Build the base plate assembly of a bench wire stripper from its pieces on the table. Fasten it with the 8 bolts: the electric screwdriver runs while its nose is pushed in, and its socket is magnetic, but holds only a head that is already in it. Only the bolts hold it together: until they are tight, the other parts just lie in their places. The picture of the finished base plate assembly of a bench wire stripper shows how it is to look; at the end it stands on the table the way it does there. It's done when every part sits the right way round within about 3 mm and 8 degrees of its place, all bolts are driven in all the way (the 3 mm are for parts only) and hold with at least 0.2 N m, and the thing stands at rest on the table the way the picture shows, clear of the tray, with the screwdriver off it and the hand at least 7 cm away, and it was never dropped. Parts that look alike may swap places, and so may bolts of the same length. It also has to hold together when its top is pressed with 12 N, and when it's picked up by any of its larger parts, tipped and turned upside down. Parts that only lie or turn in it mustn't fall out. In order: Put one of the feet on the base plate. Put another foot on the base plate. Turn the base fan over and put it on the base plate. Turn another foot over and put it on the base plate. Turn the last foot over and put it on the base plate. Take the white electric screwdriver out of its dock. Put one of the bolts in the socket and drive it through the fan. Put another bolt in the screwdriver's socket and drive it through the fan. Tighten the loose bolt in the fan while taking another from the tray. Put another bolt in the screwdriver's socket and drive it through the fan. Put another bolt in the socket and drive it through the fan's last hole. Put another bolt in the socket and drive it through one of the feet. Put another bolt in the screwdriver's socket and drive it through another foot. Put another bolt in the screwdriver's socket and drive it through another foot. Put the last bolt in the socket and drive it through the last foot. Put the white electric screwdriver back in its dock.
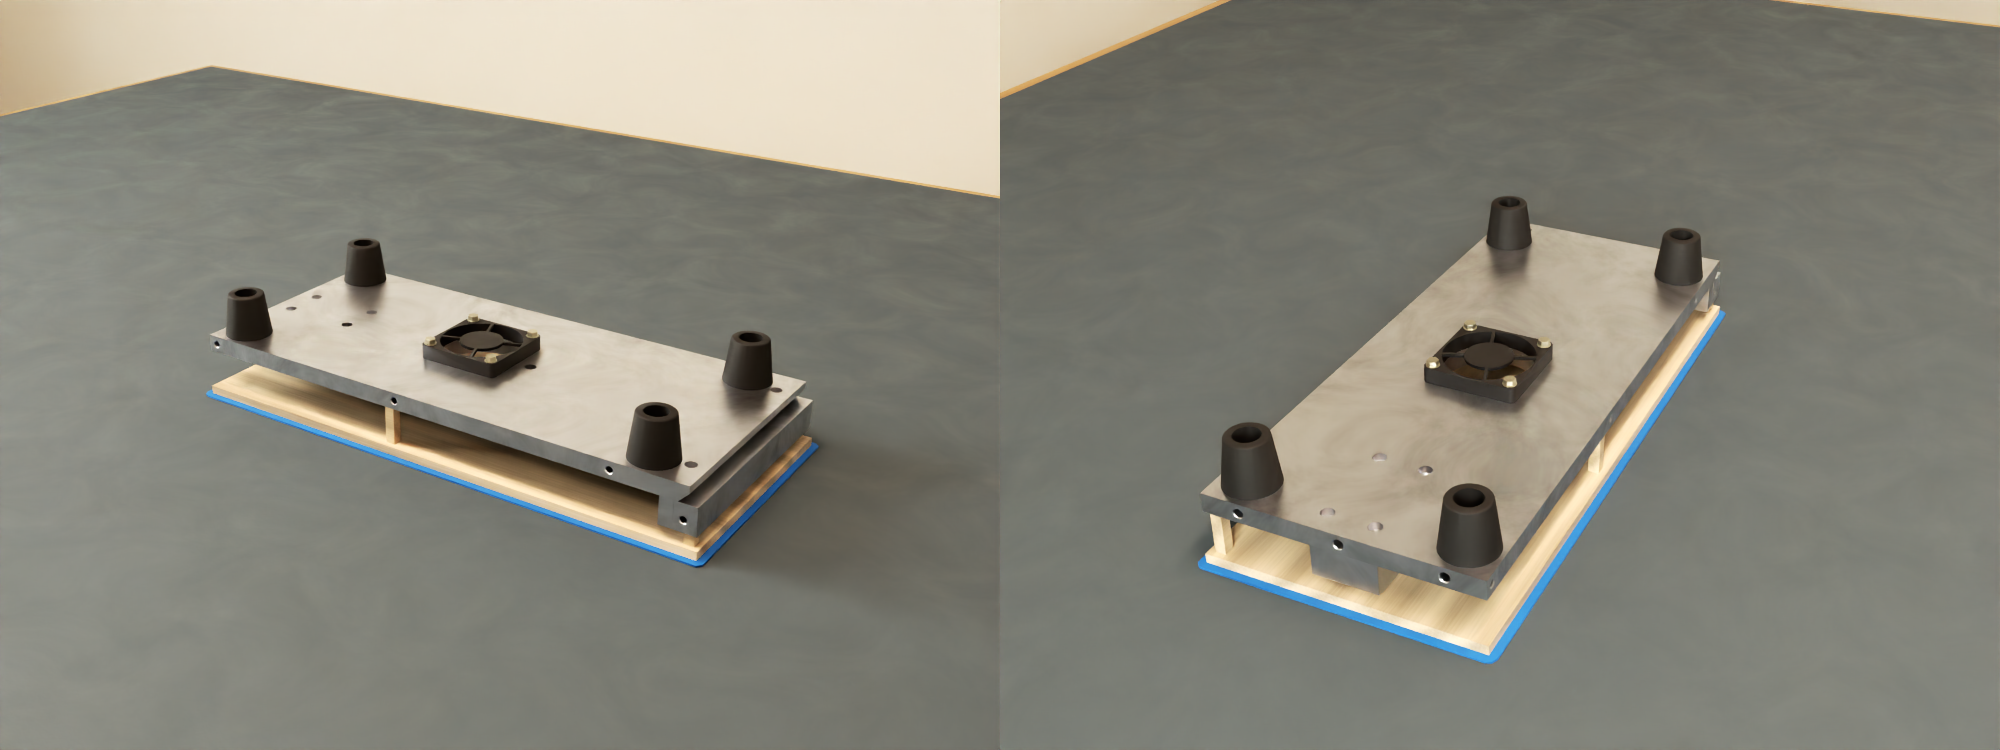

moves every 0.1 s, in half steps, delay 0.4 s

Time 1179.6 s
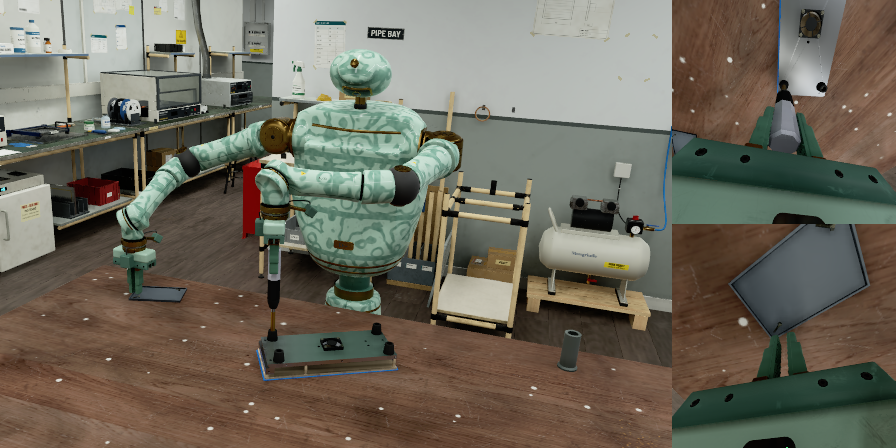C517 R366681662499600499595500468010e391597724 L470633594501600501506501400029e542579603

R500500500500500500505
R500502502
R501502504
R501504506500502500500
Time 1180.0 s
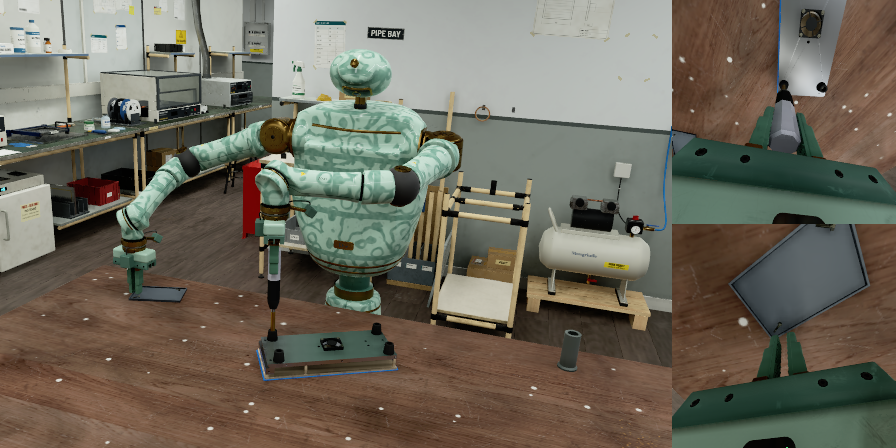C517 R366681662499600499595501468010e391597724 L470633594501600501506501400029e542580603

R502506508
R502508510
R502506508500500500504
R501506506500502500500
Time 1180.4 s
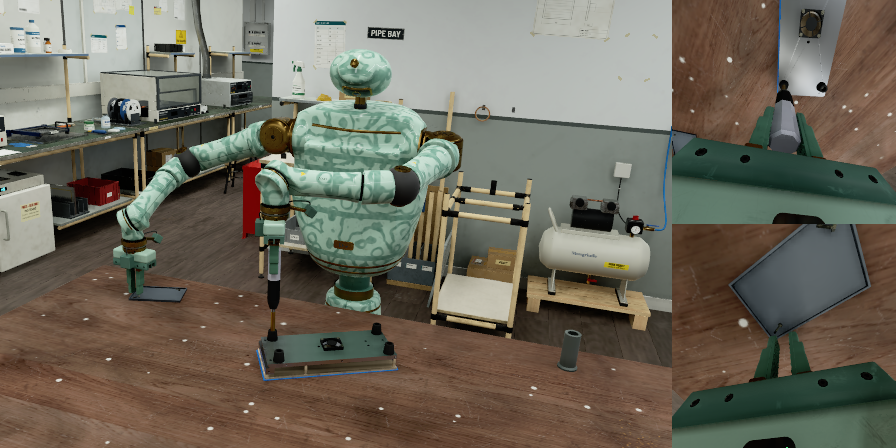C517 R366681662499600499595500468015e391597724 L470633594501600501506501400029e542580603

R502506508500502500503
R502506508
R502504508
R501506506500502500500
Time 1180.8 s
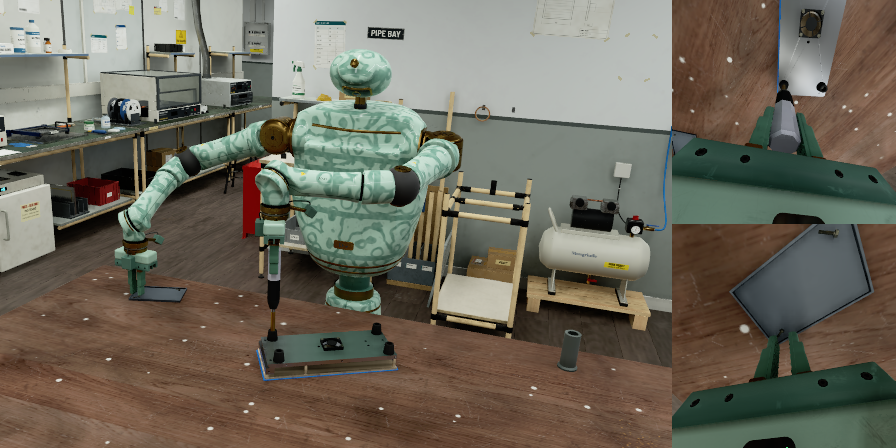C517 R367683664499600499595500468015e391596725 L470633594501600501506501400029e542580603

R501508506
R501510504
R500508502
R500506500
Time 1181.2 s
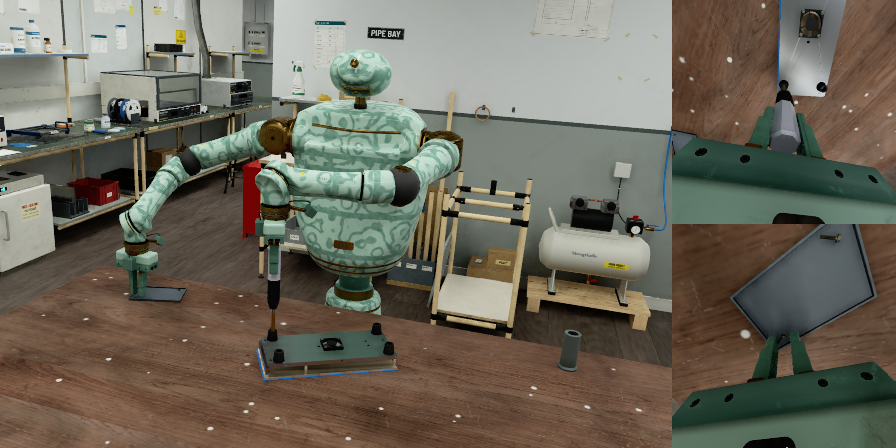C517 R367684665499600499594500467018e391596725 L470633594501600501506501400029e542580603

R500506500
R500506498
R500500500
L500506498
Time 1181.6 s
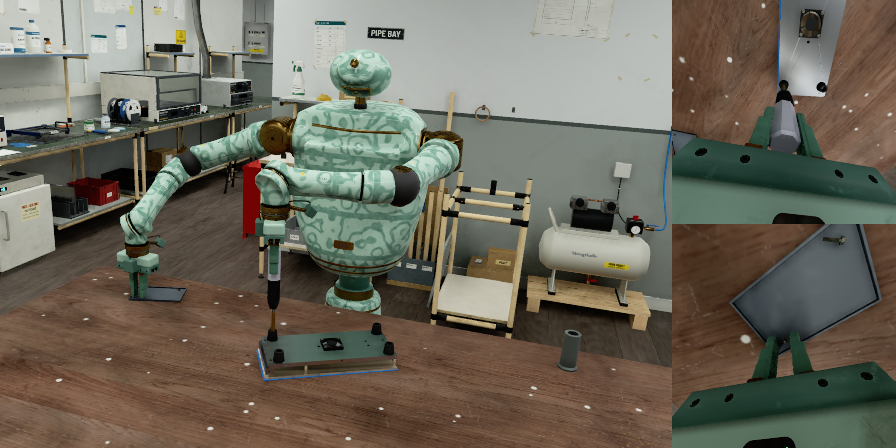C517 R367686666499600499594500466018e391597726 L470633594501600501506501400029e542580603

hold
hold
hold
hold
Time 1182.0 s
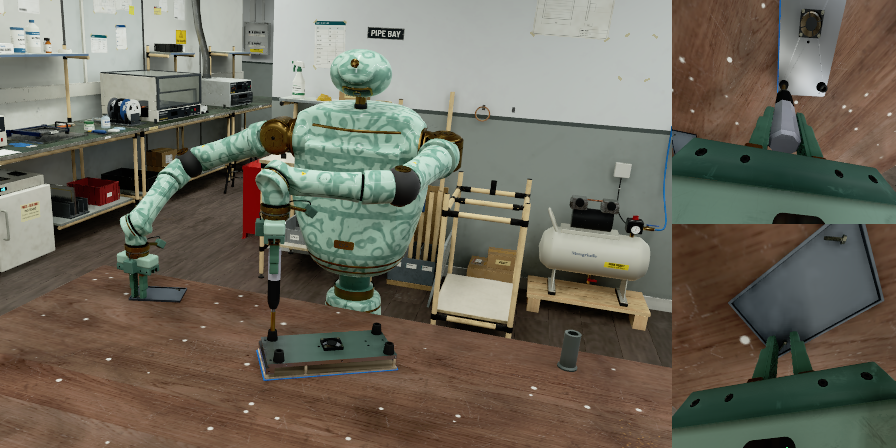C517 R367687666499600499594500466018e391598725 L470633594501600500506500400029e542580603

hold
hold
hold
R502500500
R502500500500500500488
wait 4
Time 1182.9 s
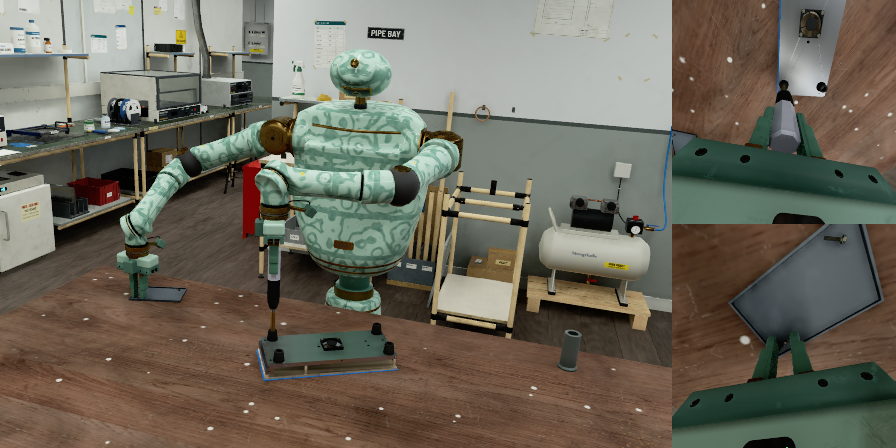C517 R367687666499600499594500466018e391597725 L470633594501600501506501400029e542580603

hold
hold
hold
hold
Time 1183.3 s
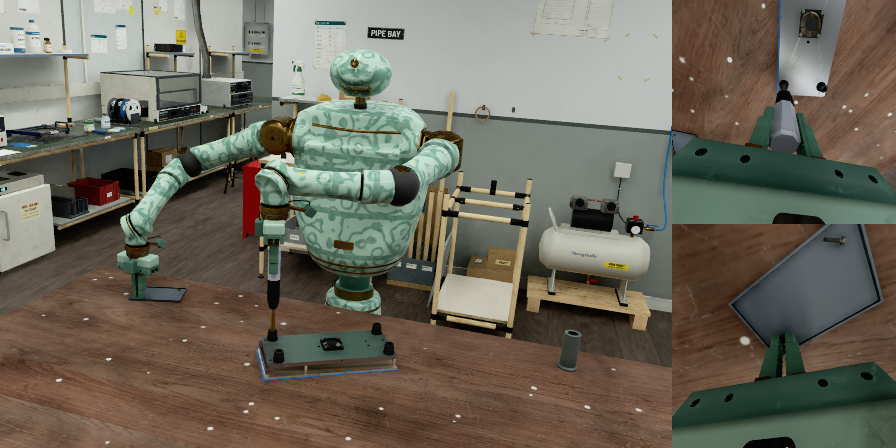C517 R367687666499600499594500466007e391597726 L470633594501600501506501400029e542579603

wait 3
R500494498
R500490498
R501488504 L502508500
R505490511
R505494519
R506500525
R505504519
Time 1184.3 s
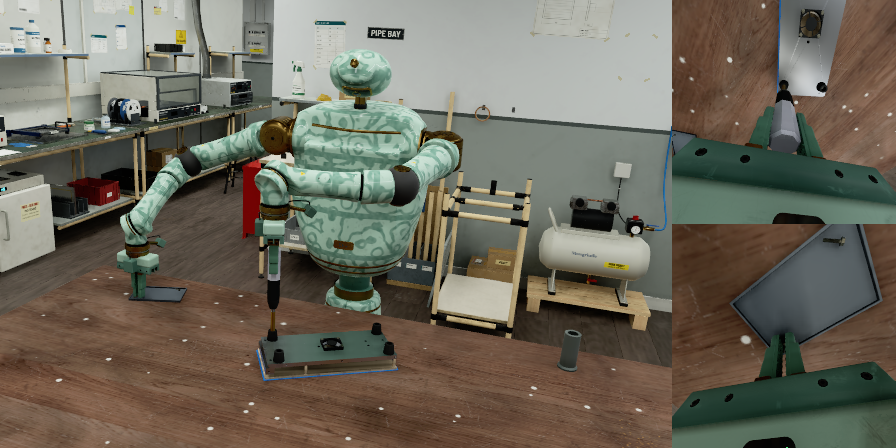C517 R367686666499600499594500466007e391597726 L470633594501600501506501400029e542579603

R503508514
R501508506
R500508502500500500506
R502506500
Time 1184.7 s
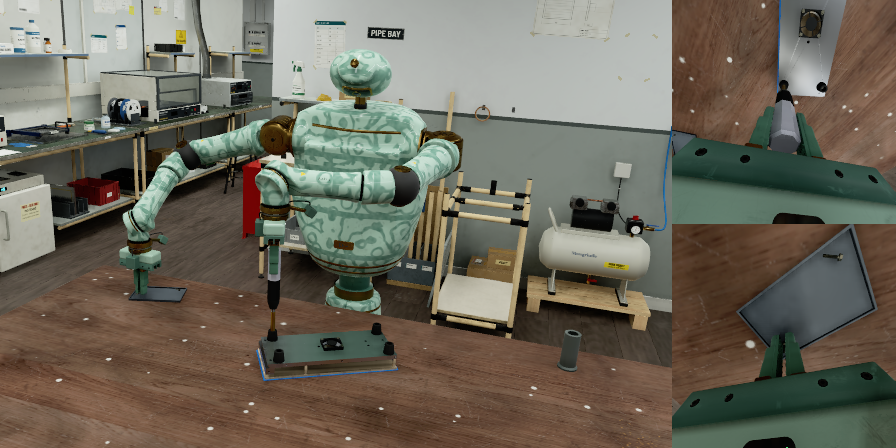C517 R368685670499600499594500466006e390592728 L470633594501600501506501400029e542580603

hold
hold
R500500500
hold
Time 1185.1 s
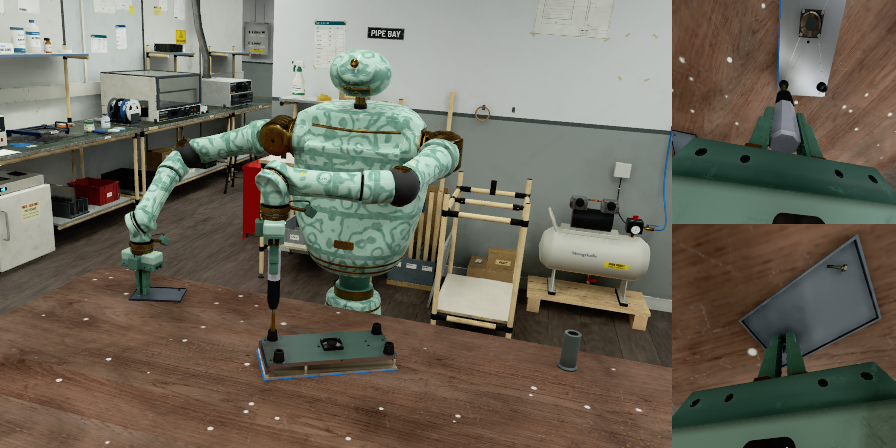C517 R368686672499600499594500466013e390591728 L470633594501600501506501400029e542580603

hold
R500494500
R500488498500500500503
R498486492
R498486484500500500497
R495488481
R494492483
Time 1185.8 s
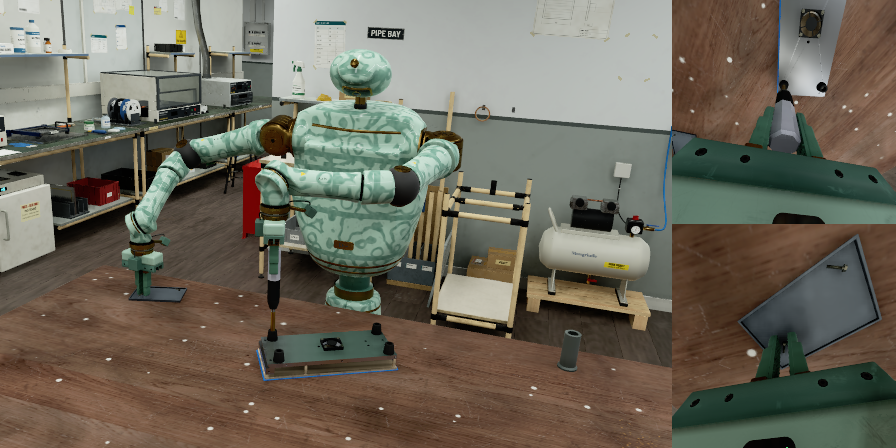C517 R369686672499600499594500466012e390591728 L470633594501600501506501400029e542580603

R498498490
R499500496
hold
hold
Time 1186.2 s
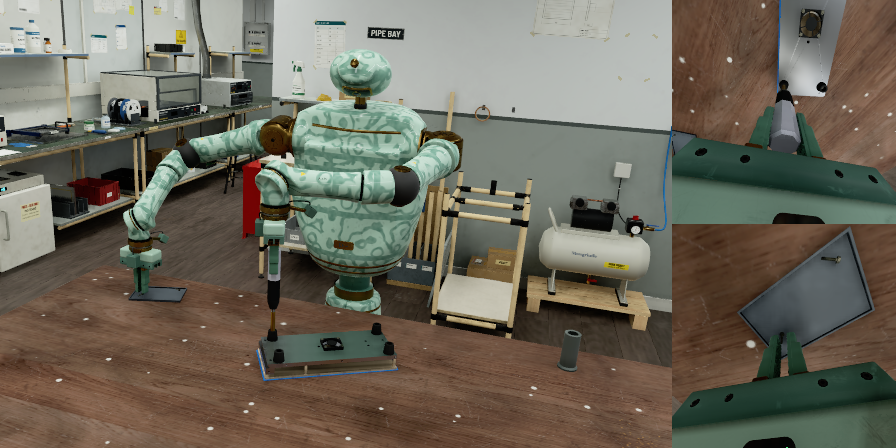C517 R368683669499600499594500466011e390591728 L470633594501600501506501400029e542580603

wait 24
R500500500500506500500
R500500500500514500500
R498502500500520500500
R496504501500524500500
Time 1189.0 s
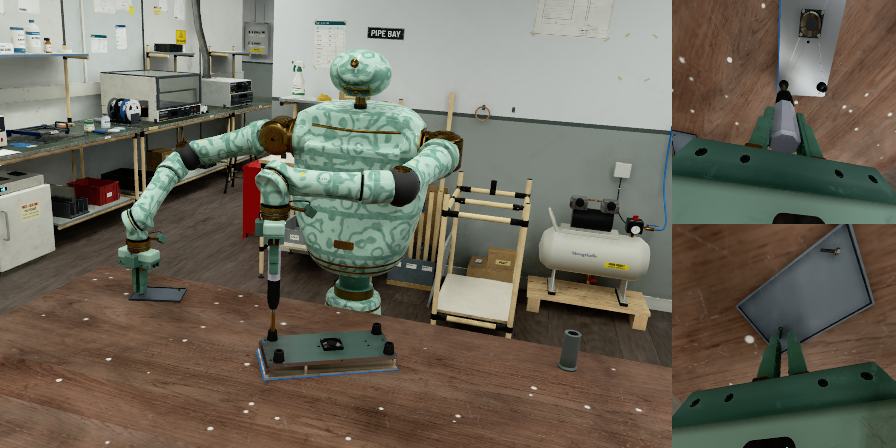C517 R367683668499600499594500466011e390593727 L470633594501600501506501400029e542580603

R496504501500526500500
R498502500500524500500
R498502500500522500500
R499504502500516500500
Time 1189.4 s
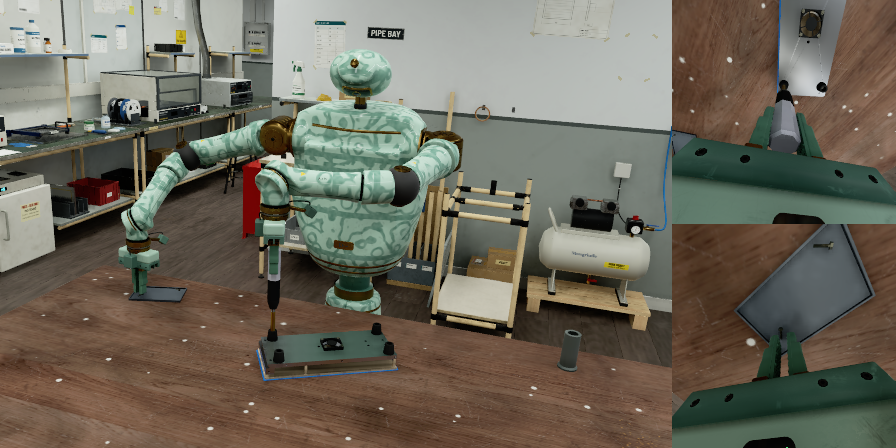C517 R367684668499600499590500456011e390593727 L470633594501600501506501400029e542580603

R500508502500508500500
R500510500
R500508498
R498506500
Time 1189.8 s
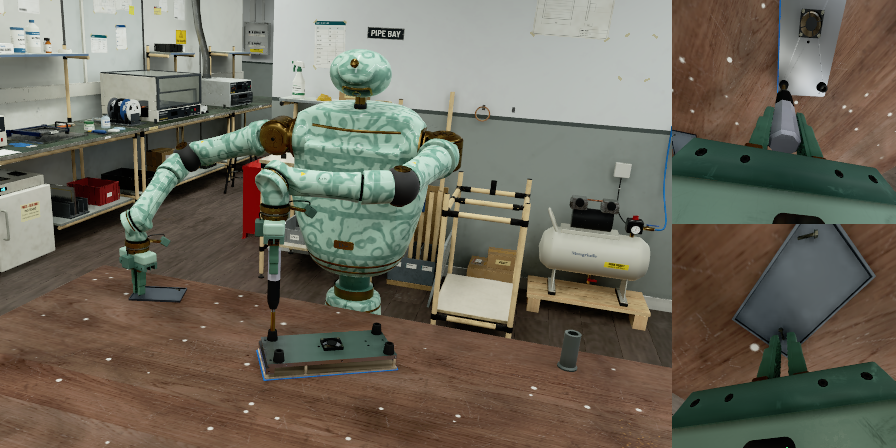C517 R366684668499600499581500441011e390593727 L470633594501600501506501400029e542580603

R500506500
R500504500
R500500500
hold
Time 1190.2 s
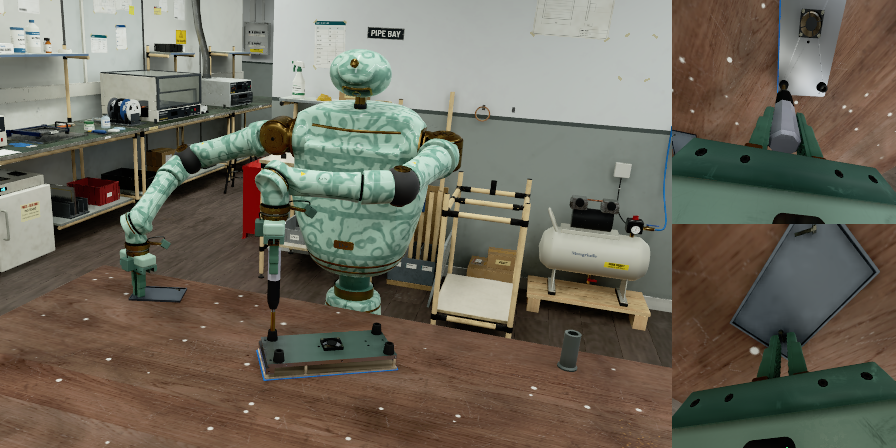C517 R366686668499600499579500439011e391595726 L470633594501600501506501400029e542580603

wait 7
R500502500
R500502500500502500490
hold
hold
hold
hold
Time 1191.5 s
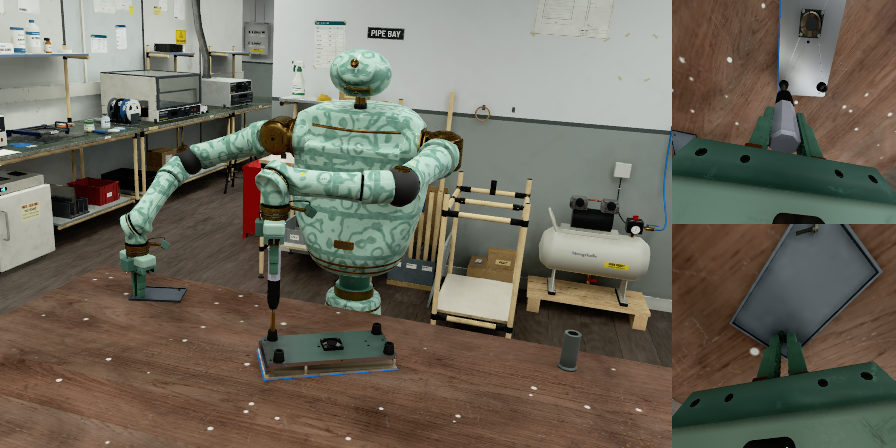C517 R366687668499600499579500439011e391596726 L470633594501600501506501400029e542580603

hold
hold
hold
hold
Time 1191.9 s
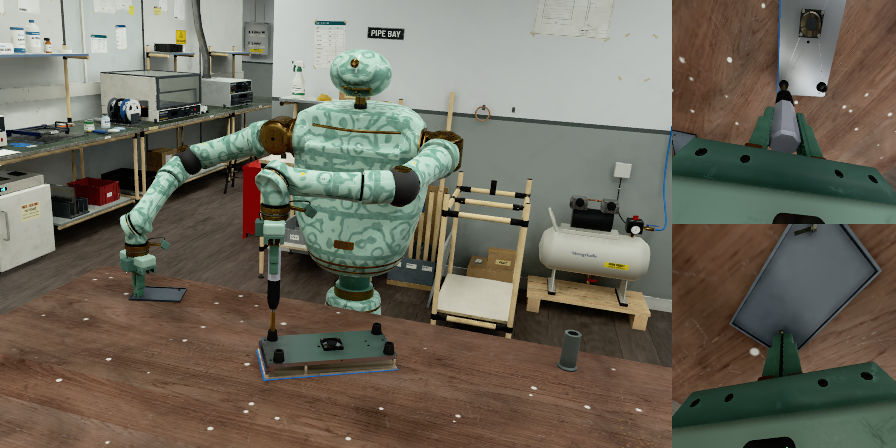C517 R366687668499600499579500439002e391596726 L470633594501600501506501400029e542580603

hold
hold
hold
hold
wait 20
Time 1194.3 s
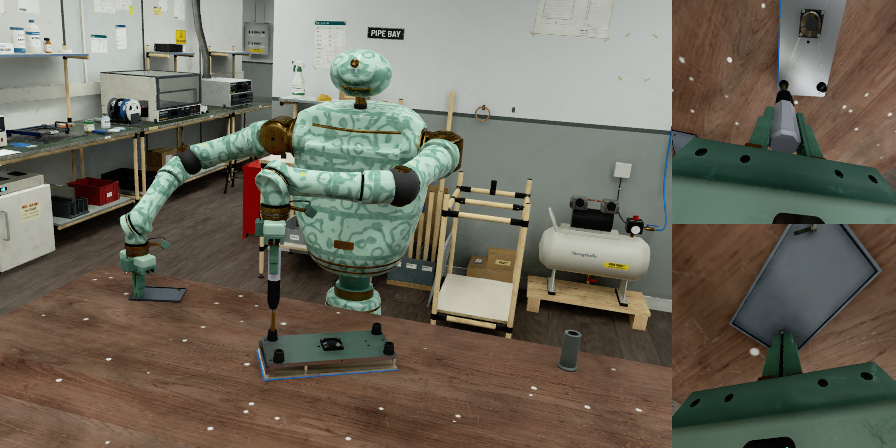C517 R366687668499600499579500439002e391596726 L470633594501600501506501400029e542580603

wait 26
R500500500
R502494500 L502504500
R502482500 L502500500
R506464499 L502494500
R511452495499504496500 L500484498
R528448487498510490500 L501472498
R549450480497518486500 L503456503
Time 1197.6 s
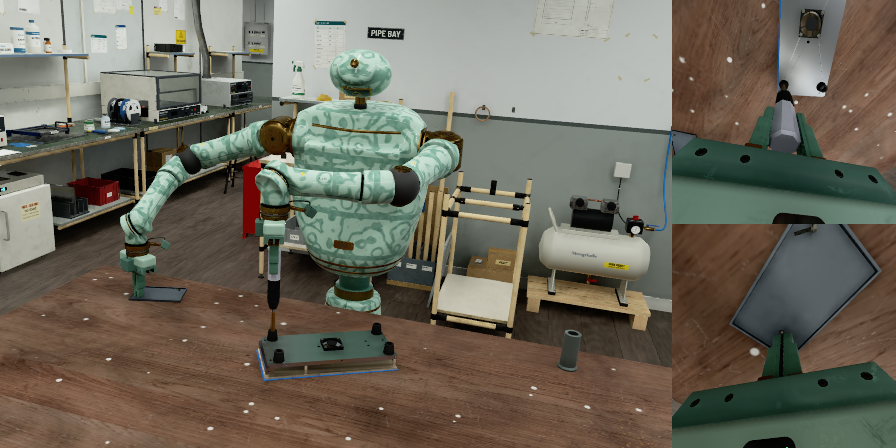C517 R366686668499600499579500439002e391595726 L470633594501600501506501400029e542579603

R571456470493526479500 L505448513
R588466464491532471500 L506444525
R595472458491534463500 L506442544
R596472456490534457500 L508442558
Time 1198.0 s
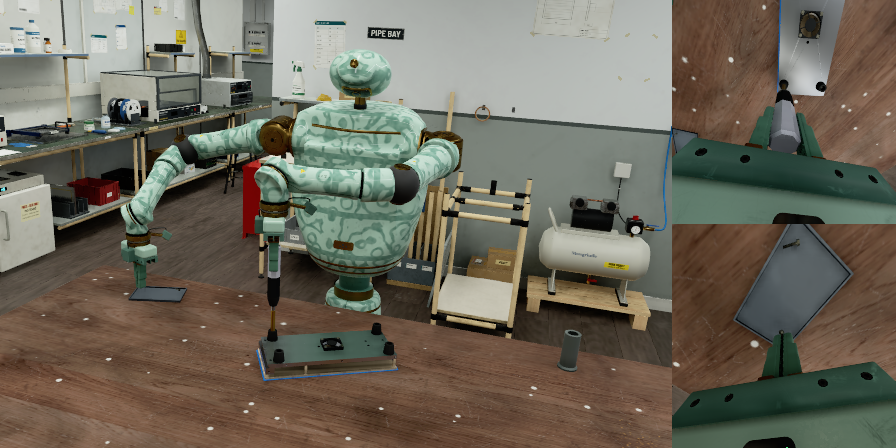C517 R369678667502600498577497436002e388586727 L470630594501600501506501400029e542578602

R599476458491534455500 L508442566
R599478459493534452500 L509444570
R599480457495534452500 L509450572
R596480456496532451500 L510458566
